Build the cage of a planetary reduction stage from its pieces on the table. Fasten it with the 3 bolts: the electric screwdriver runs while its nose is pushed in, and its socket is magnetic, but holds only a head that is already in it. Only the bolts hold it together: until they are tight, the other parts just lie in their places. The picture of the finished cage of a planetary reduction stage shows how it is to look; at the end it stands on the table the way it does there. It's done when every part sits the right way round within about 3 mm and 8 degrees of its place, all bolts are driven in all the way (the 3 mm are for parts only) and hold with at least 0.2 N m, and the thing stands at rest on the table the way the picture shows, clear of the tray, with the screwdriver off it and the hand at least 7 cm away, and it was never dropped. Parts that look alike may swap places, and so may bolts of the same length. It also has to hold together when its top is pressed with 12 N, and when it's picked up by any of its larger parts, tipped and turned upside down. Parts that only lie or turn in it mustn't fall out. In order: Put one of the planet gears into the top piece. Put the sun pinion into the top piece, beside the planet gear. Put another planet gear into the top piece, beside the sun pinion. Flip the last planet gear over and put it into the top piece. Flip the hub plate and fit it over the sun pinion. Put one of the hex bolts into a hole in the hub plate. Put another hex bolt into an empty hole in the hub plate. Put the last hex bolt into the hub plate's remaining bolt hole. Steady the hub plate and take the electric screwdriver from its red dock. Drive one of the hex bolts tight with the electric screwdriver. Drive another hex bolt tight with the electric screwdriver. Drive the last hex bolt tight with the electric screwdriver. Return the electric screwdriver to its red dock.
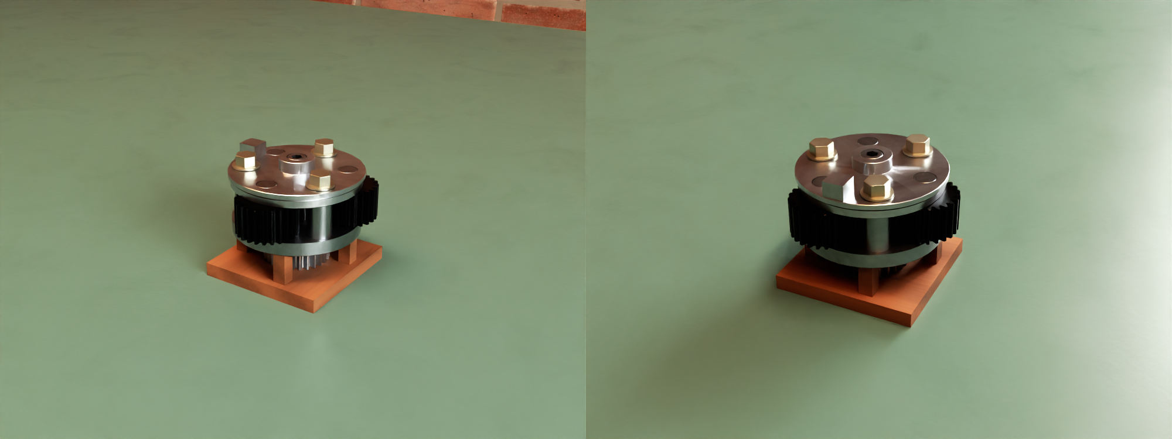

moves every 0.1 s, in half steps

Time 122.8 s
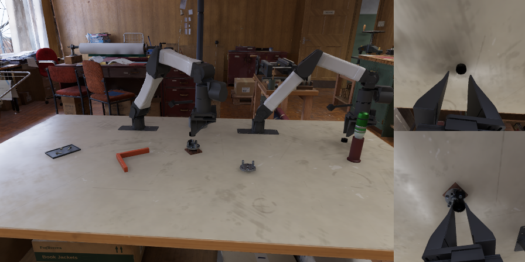C520 R496601514501600500512500599025 L667609536505600502525497597044

R549516488500486502500
R531512492500490500500
R518508495
hold
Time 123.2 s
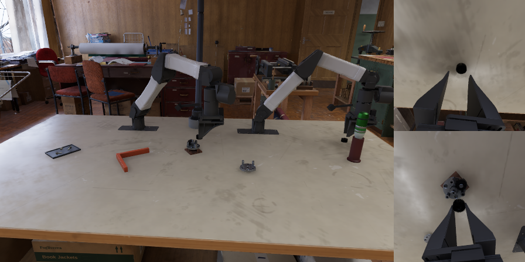C520 R502603513501600500507500600025 L667609536505600502524497597044

R502500500502498502500
R498500500
hold
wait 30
R500504500
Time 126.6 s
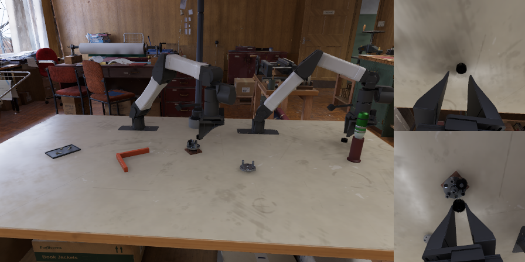C520 R502603513501600501509499600025 L667609536505600502524497597044

R500508498
R500514494
R501518492
R501524490
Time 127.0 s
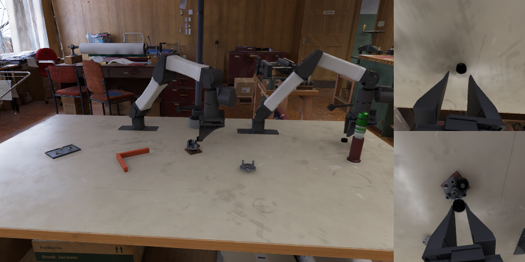C520 R502606512500600501507499600025 L667609536505600502524497597044

R499526492
R498524494
R498518496
R498512498
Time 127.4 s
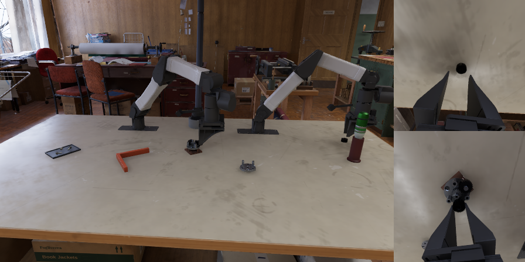C520 R502609511500600501507499600025 L667609536505600502524497597044

hold
hold
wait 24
R498502500
R496502500
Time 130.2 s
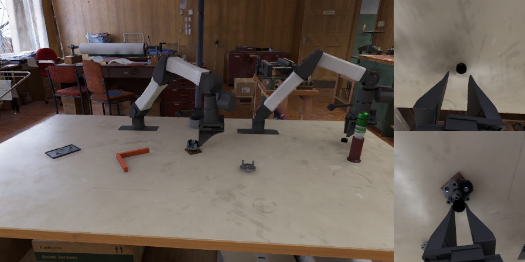C520 R501610511500600501507499600025 L667609536505600502524497597044

R494500498
R496498498
hold
hold
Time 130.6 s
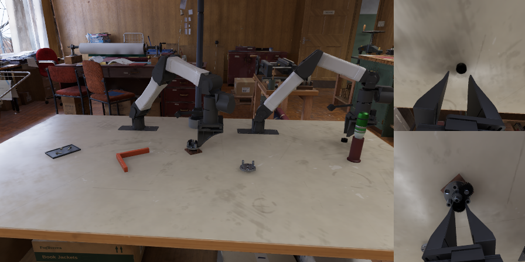C520 R501610511500600501507499600025 L667609536505600502524497597044

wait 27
R500500498498498498514
R500500498498498498505
hold
R502494498500500500500
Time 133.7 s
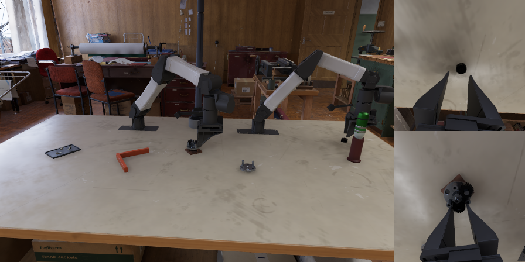C520 R500611511500600501507499600030 L667609536505600502524497597044

R502488498
R500476498
R498466500
R500462502
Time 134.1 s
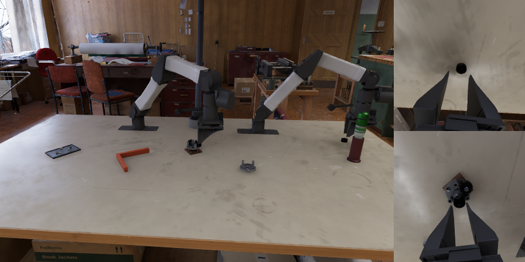C520 R501606511501600501507499600030 L667609536505600502524497597044

R500468500
R498480500
hold
R498498500
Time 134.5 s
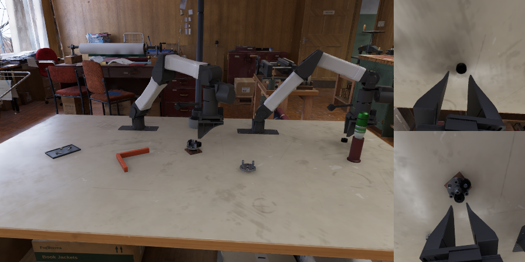C520 R501602511501600501507499600030 L667609536505600502524497597044

hold
R500500500
hold
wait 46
L498502502500500502494
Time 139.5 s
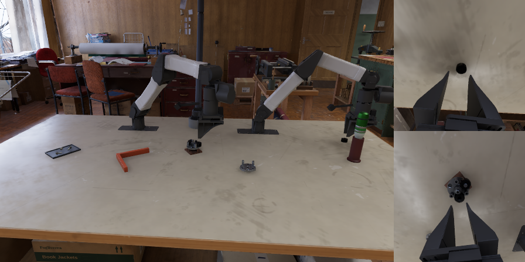C520 R501602511501600500507500600030 L667609536505600502524497597044

L498510504502500502500
L498518506
L499524508504500502500
L499528508
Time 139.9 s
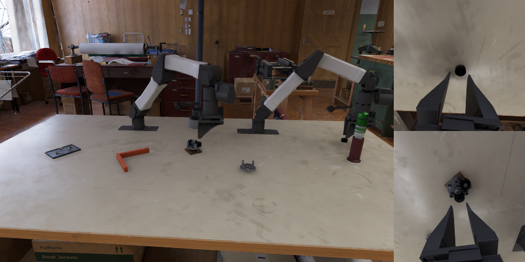C520 R501602511501600500507500600030 L667612537504600503524496597038

L498526504
L498522500502502500500
L500516500
L502512500
